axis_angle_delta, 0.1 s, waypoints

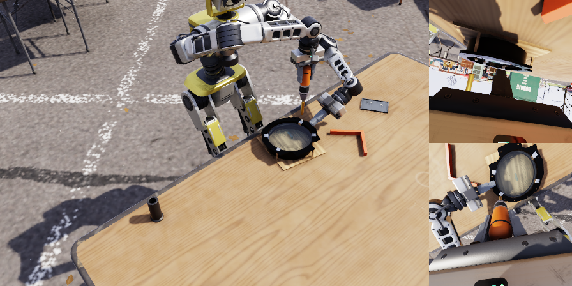R 411 77 269, 0 0 -100, -32 -95 0, 36. L 469 80 83, -16 -86 -49, 98 -18 0, 0. Base. Camera 1278 -940 1188, -61 40 -68, 61 79 -8

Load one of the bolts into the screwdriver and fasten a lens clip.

right position: 0.0 0.0 0.3; rotation: 0.25 -0.03 0.97 0.6; gripper: 2.6
left position: 0.0 0.0 0.0; rotation: 0.69 -0.71 -0.14 0.7
base: 0.0 0.0 0.0
